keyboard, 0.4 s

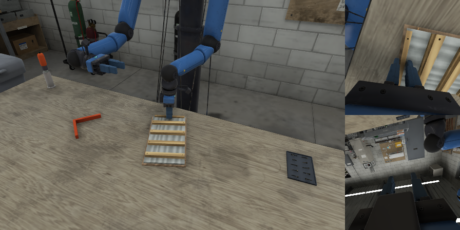R -219 364 844, 91 0 -42, 42 -1 91, 42. L -12 636 901, 0 100 0, -6 0 -100, 18. Base. Camera 665, 0 58 82, 100 -1 0

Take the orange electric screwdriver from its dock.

R> a4 f1 w4 j1 z22 L> r3 z7
